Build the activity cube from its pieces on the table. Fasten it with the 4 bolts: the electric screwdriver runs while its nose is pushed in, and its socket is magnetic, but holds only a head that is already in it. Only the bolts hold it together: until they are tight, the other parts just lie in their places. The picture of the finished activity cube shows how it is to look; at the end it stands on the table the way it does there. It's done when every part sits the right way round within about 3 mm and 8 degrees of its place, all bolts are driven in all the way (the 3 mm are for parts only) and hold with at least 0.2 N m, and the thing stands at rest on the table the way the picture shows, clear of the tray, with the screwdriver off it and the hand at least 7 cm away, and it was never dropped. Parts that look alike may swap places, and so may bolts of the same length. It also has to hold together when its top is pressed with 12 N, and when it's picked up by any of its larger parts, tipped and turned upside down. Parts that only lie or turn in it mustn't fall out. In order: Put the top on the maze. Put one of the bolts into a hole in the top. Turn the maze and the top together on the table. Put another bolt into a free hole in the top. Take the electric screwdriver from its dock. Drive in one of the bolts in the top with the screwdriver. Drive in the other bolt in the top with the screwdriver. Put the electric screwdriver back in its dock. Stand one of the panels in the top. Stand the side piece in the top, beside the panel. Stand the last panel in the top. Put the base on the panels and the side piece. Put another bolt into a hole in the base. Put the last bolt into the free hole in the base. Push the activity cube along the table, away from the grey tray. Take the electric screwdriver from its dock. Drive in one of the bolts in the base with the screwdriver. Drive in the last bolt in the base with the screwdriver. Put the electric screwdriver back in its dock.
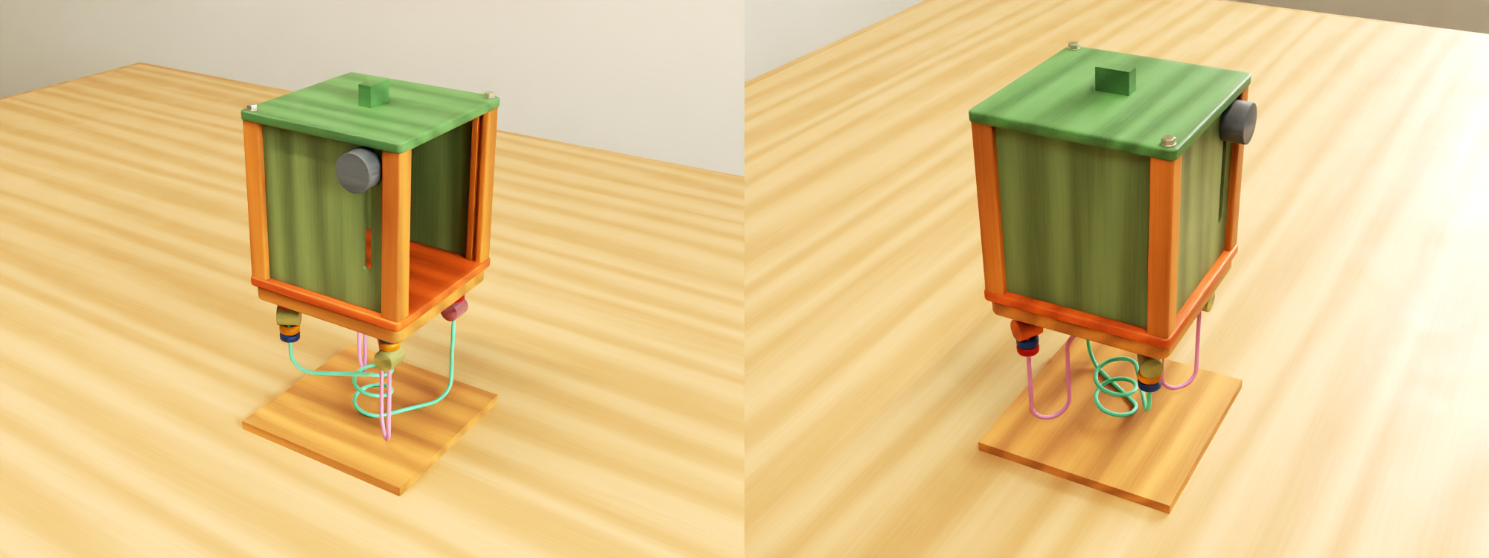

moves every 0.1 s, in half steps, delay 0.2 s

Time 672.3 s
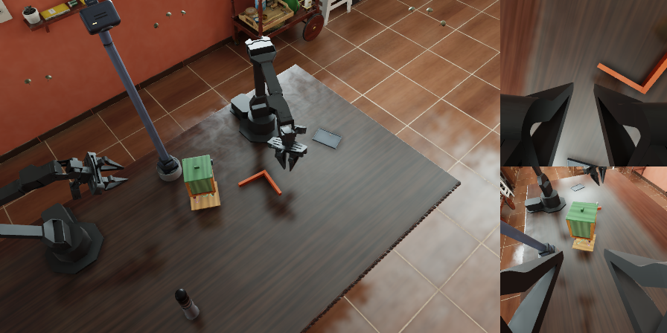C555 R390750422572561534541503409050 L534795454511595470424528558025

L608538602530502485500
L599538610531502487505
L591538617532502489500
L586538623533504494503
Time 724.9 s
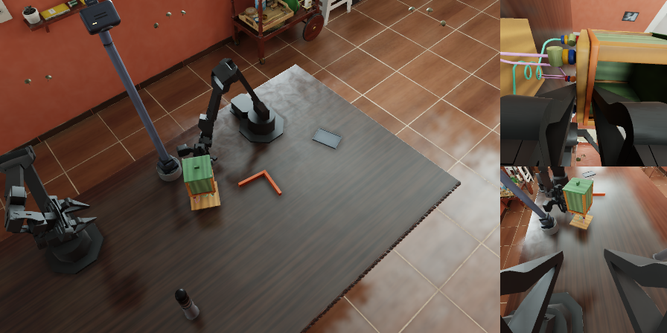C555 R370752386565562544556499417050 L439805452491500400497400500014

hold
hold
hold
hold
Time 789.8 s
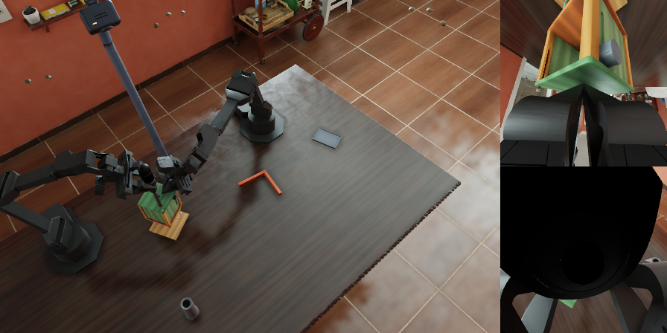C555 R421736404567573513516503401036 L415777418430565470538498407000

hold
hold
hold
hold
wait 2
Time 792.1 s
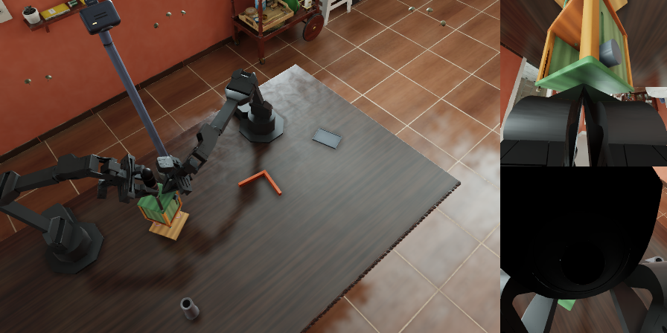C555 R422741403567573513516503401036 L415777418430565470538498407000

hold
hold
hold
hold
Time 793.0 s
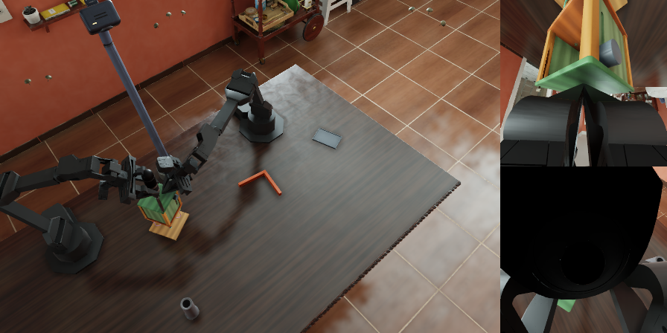C555 R422742403567573513516503401036 L415777418430565470538498407000

hold
hold
hold
hold
hold
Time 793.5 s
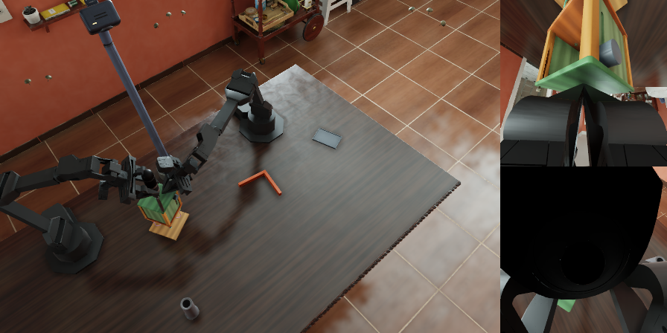C555 R422742403567573513516503401036 L415777418430565470538498407000

hold
hold
hold
hold
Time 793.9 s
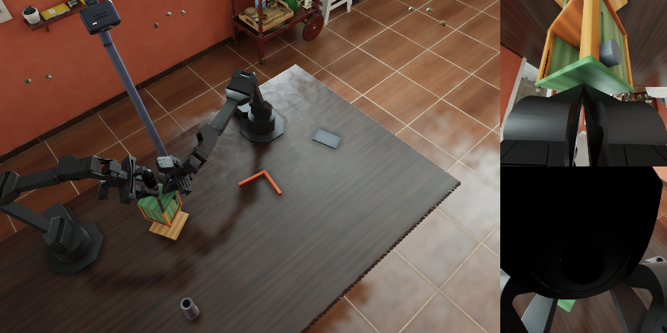C555 R422742403567573513516503401036 L415777418430565470538498407000

hold
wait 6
R493472497
R491474495
hold
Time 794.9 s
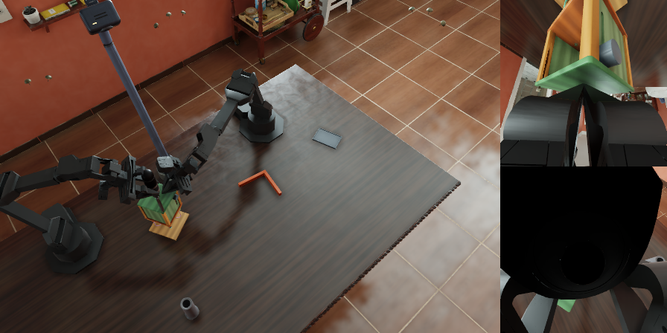C555 R422742403567573513516503401036 L415777418430565470538498407000

hold
R494474495
R494476495
R494482495501500493500
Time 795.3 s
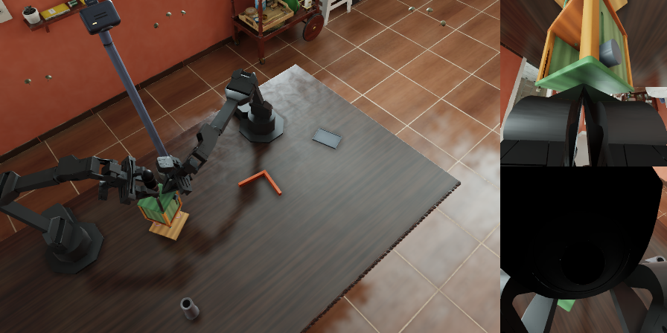C555 R422742403567573513516503401036 L415777418430565470538498407000

R493486497
R493490497499500494500
R493492499501502496500
R493500499498500499500
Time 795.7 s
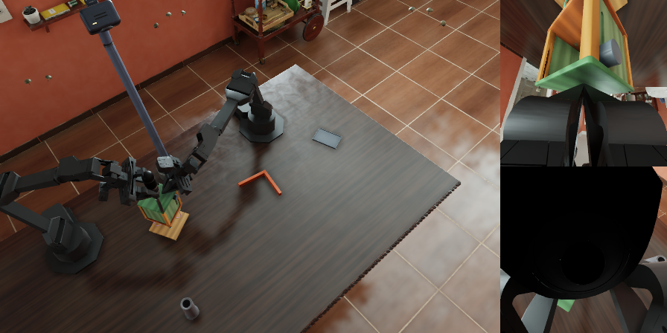C555 R422743402567573513516503401036 L415777418430565470538498407000

R493506499499500502500
R492512501
R492518501499500504500
R492522501498500506500
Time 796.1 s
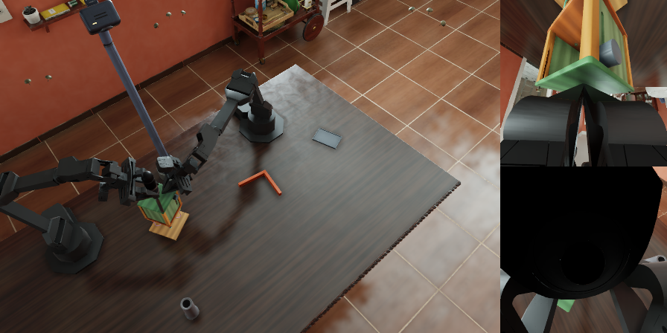C555 R421744402567573513516503401036 L415777418430565470538498407000

R492526501
hold
R494524501498500509500
R493526499
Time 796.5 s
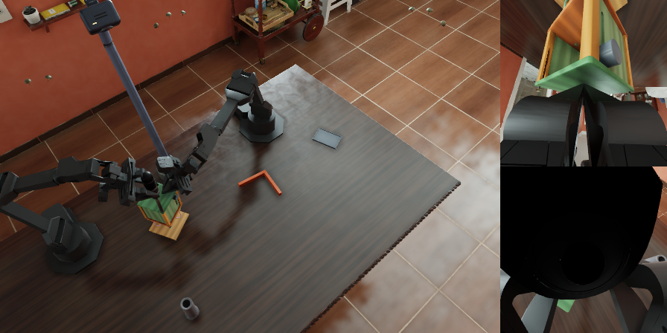C555 R421744403568573513516503401036 L415777418430565470538498407000

hold
R492528501
hold
R492530501
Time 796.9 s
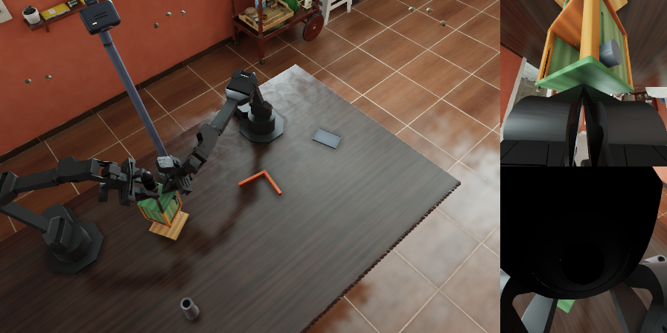C555 R421744402568573513516503401036 L415777418430565470538498407000

hold
hold
R493532499
hold
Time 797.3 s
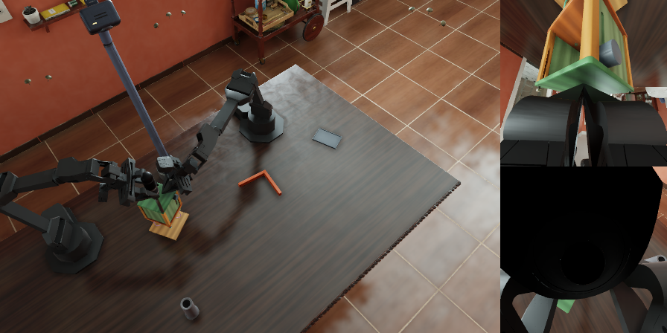C555 R421745403568572513516503401036 L415777418430565470538498407000

R493532499
R493534499
hold
R492534501
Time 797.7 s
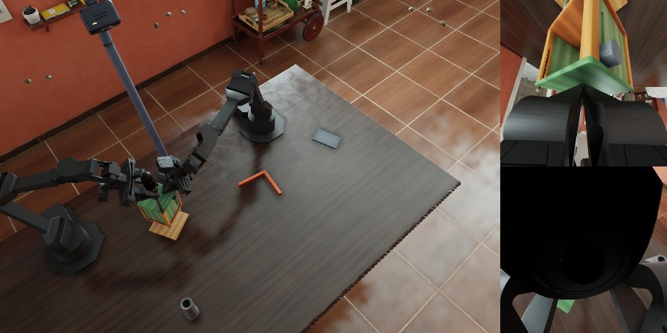C555 R421745402568572513516503401036 L414777418430565470538498407000

hold
hold
hold
hold
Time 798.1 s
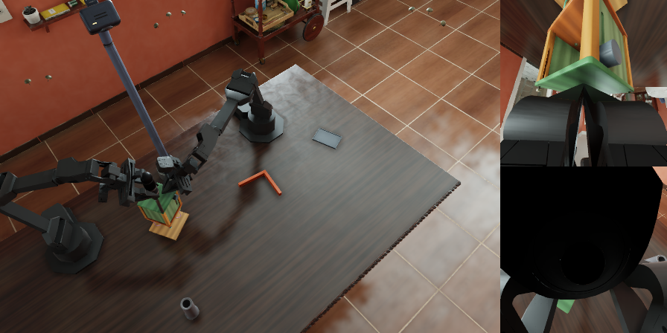C555 R421745402568572513515503401036 L414777418430565470538498407000

hold
R493532499
hold
hold
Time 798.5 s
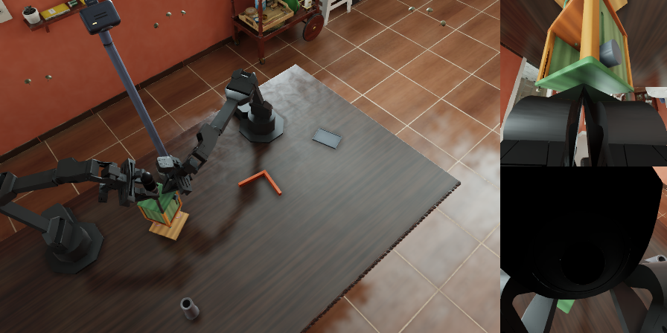C555 R421745402568572513515503401036 L414777418430565470538498407000

hold
hold
hold
hold
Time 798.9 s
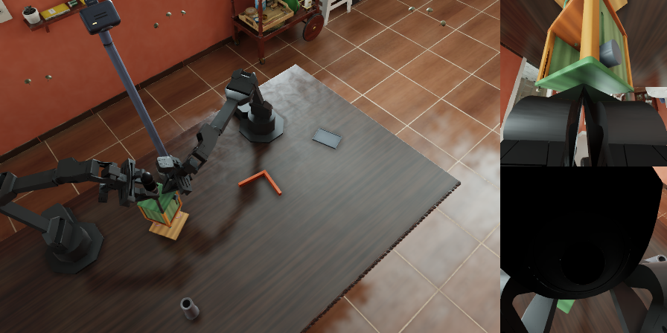C555 R421745402568572513515503401036 L414777418430565470538498407000

hold
hold
hold
hold
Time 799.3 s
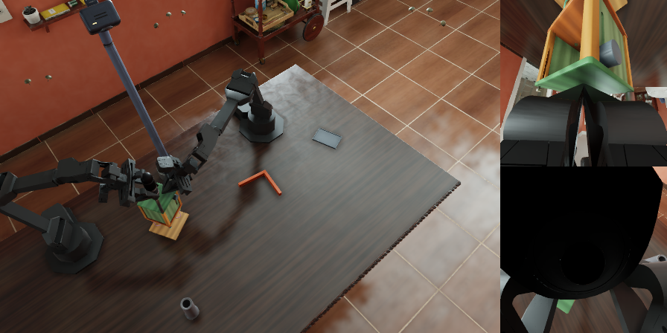C555 R421745402568572513516503401036 L414777418430565470538498407000

hold
hold
hold
hold
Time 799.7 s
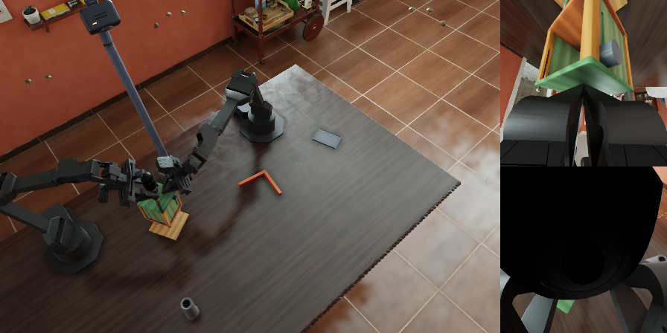C555 R421745403568572513516502401036 L414777418430565470538498407000

hold
hold
hold
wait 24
R498518499499500507500
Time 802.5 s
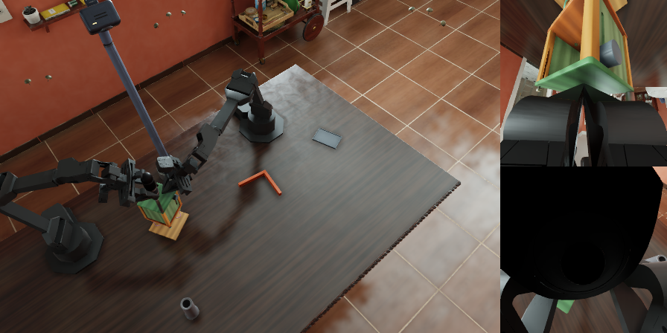C555 R421745402568572513516502401036 L414777418430565470537498407000

R504506498501500506500
R507494498500500503500
R505484497501500498500
R505472497501500496500
R504466498502500491500
R504462501
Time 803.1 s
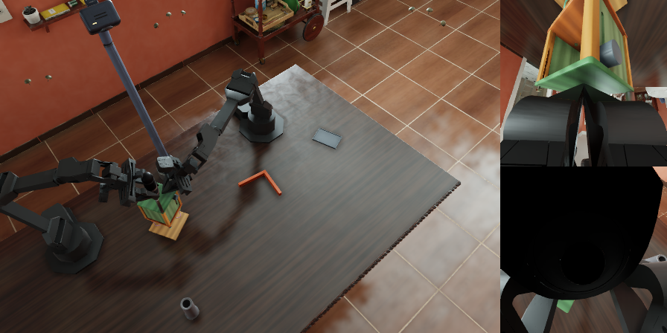C555 R421745402567573513516503401036 L414777418430565470537498407000

R505460504
R505450504
R503440505
R497432513
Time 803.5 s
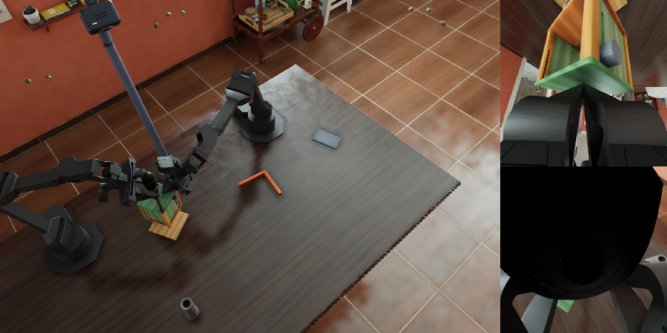C555 R422744402566574513516503401036 L414777418430565470538498407000

R491436524
R488444531
R484448536
R476454542
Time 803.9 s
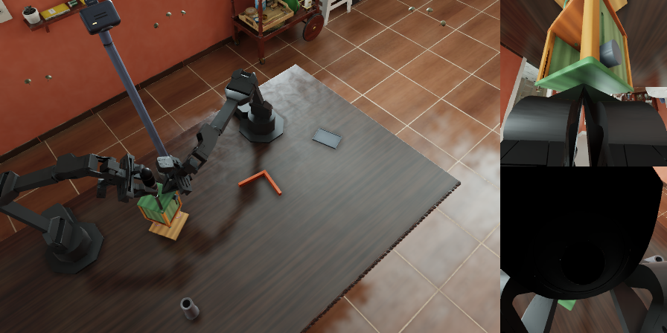C555 R421740404567573513515503401036 L414777418430565470538498407000

R466464552
R457466560
R453470565
R460472565
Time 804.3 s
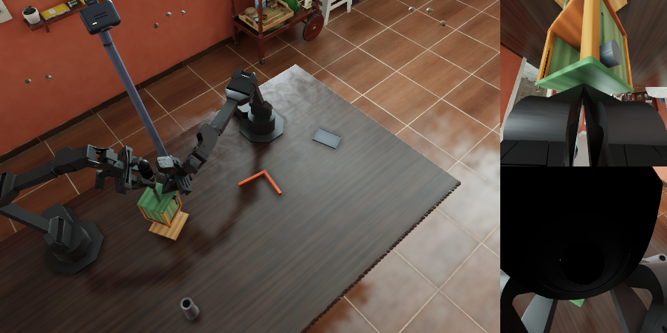C555 R417738412567573512515503401036 L414777418430565470538498407000

R467472566
R469470567
R467468566
R469468557
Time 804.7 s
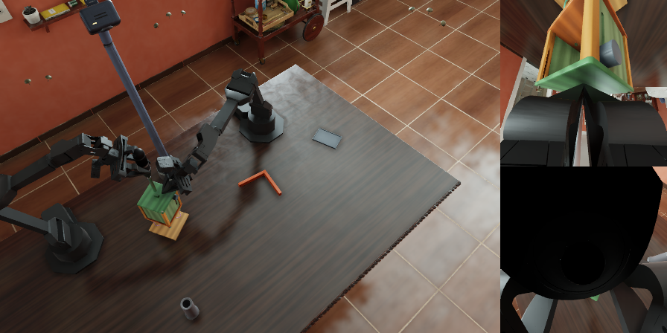C555 R412738423567573512515503401036 L414777418430565470537498407000

R475468544
R481468533
R486468527
R489468520
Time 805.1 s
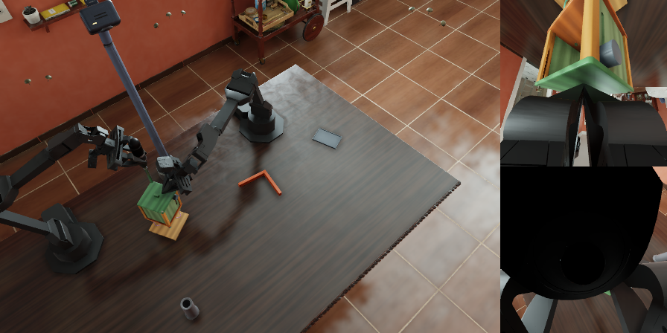C555 R408738431567573512516502401036 L414777418430565470537498407000

hold
hold
hold
hold
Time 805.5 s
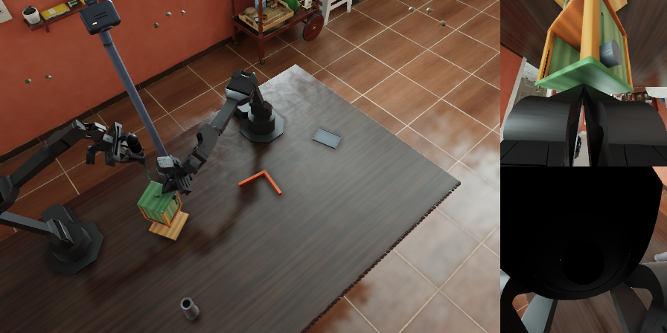C555 R407738433567573512516501401036 L414777418430565470537498407000

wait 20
R502472501
hold
hold
hold
hold
hold
hold
hold
hold
hold
hold
hold
hold
R500476500
R496480499
R494484498
R494488498
R493488499
R493486499
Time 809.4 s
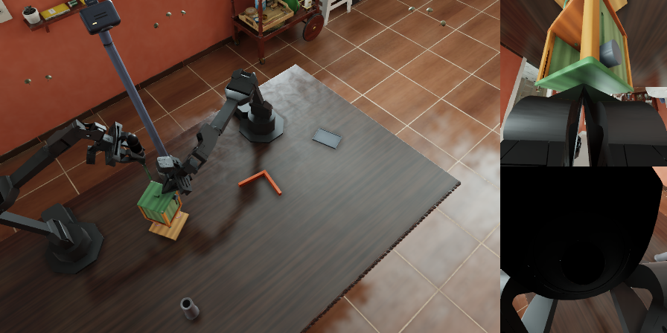C555 R407738433567573512516501401036 L414777418430565470537498407000

R493486499
R493484499
R493484499
R493484499
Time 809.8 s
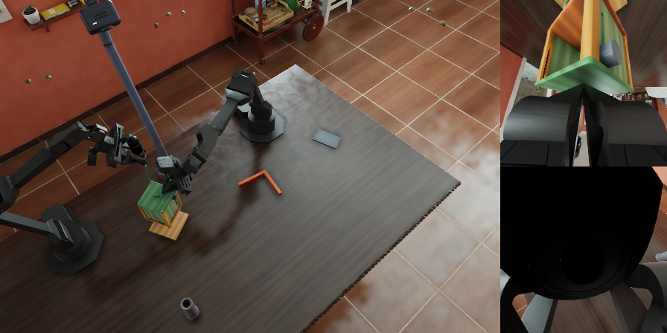C555 R407741434567573512515502401036 L414777418430565470537498407000

R493482499
hold
hold
hold
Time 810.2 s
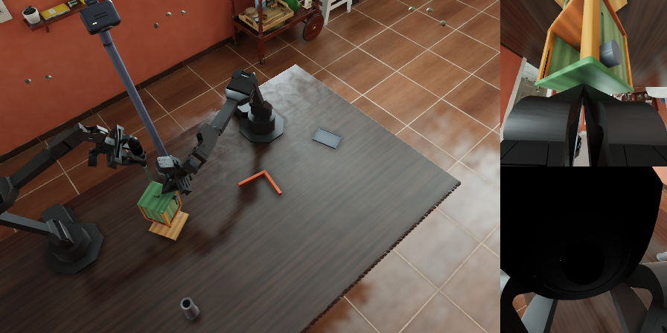C555 R406742434567573512515502401036 L414777418430565470537498407000

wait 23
R496474499
R496476499
hold
R494478501
R494478501
R494478501
R494480501
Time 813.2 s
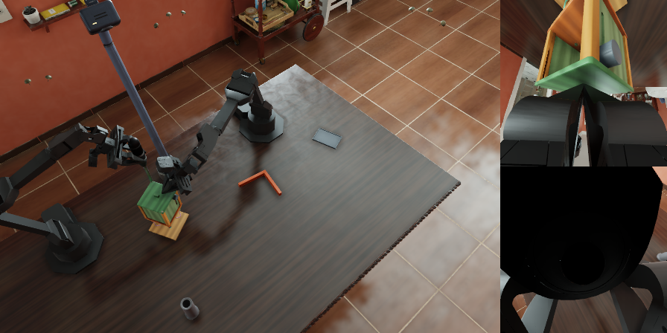C555 R406742434568573512515502401036 L414777418430565470537498407000

hold
R494482498
R494486495503498493500
R495490493502498494500
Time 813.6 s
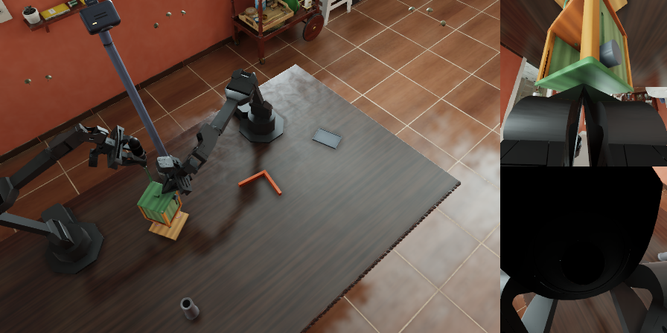C555 R406743434567573512515502401036 L414777418430565470537498407000

R495494493503500497500
R498500493501500498500
R497506495500500500500
R497512495499500502500
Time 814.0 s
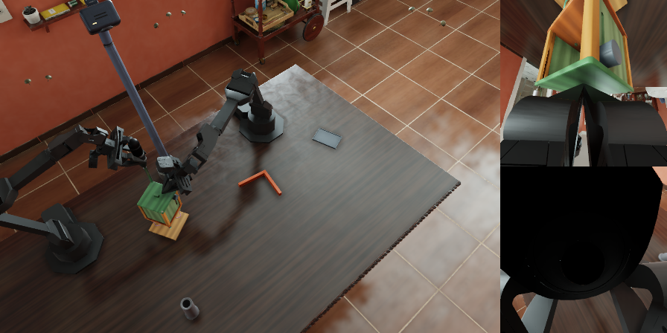C555 R406744434568572512516502401036 L414777418430565470537498407000

R497516495497500503500
R497522495498500506500
R495524493497502507500
R494526495
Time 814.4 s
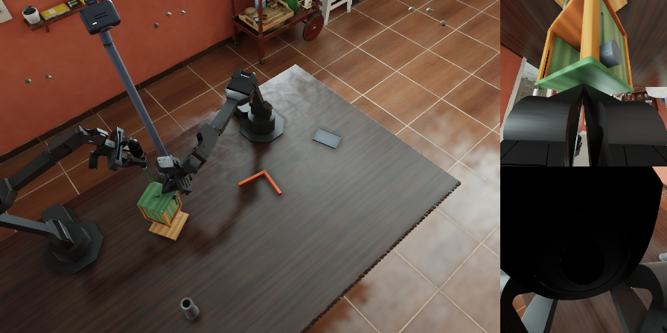C555 R406745434568572513516502401036 L414777418430565470537498407000

hold
R494524495
R494526495
hold
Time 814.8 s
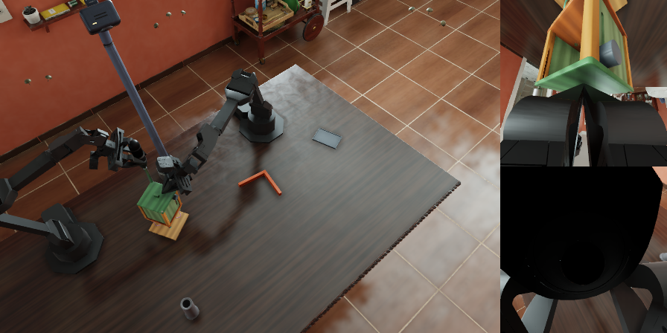C555 R406745434568572513516502401036 L414777418430565470537498407000

hold
R495528496
hold
R495530496
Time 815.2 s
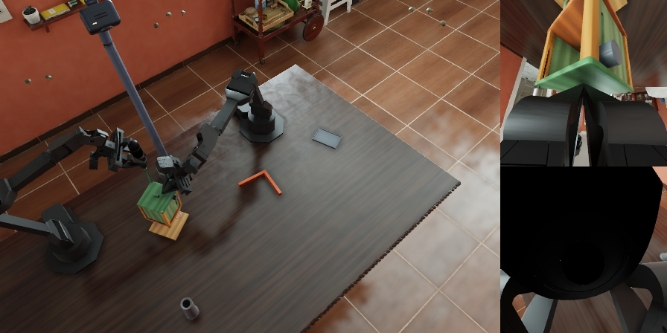C555 R406746434568572513516502401036 L414777418430565470537498407000

hold
R495532496
hold
R495534496
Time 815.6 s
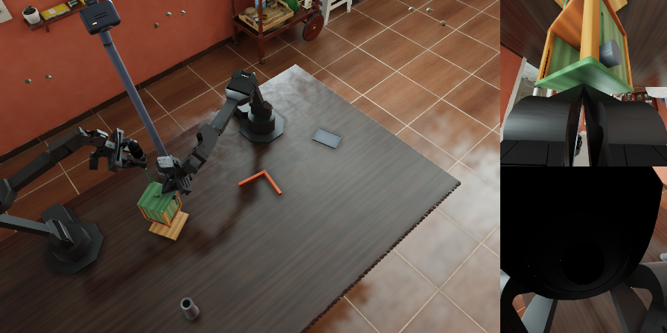C555 R406746434568572513516502401036 L414777418430565470537498407000

hold
hold
hold
hold
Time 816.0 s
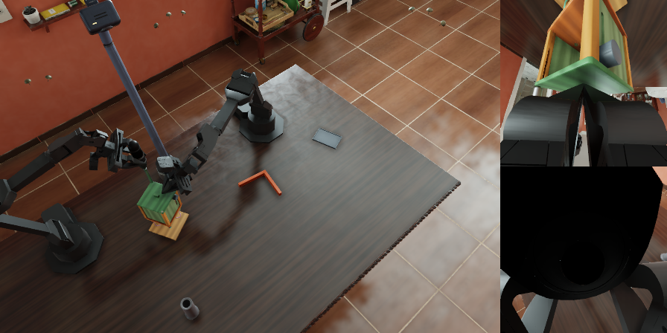C555 R405746434569572513516503401036 L414777418430565470537498407000

hold
hold
hold
hold
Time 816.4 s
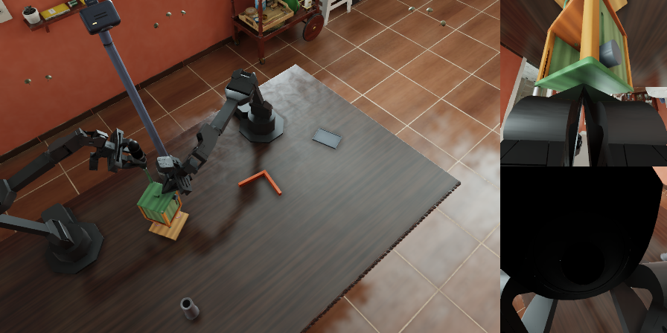C555 R405746434569572513516503401036 L414777418430565470537498407000

hold
hold
hold
hold
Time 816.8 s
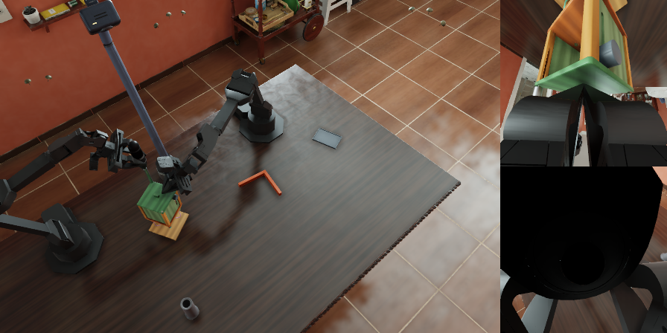C555 R405746434568572513516503401036 L414777418430565470537498407000

hold
hold
hold
hold
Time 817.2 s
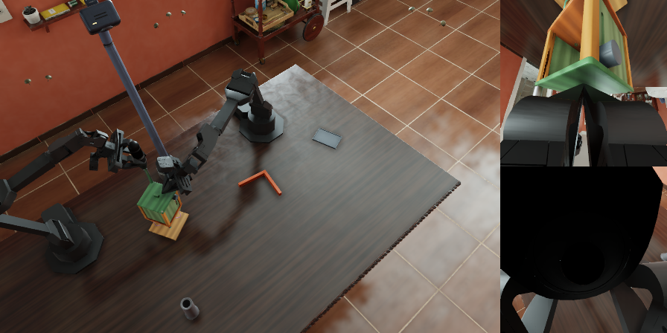C555 R405746434568572513516503401036 L414777418430565470537498407000

hold
hold
hold
hold
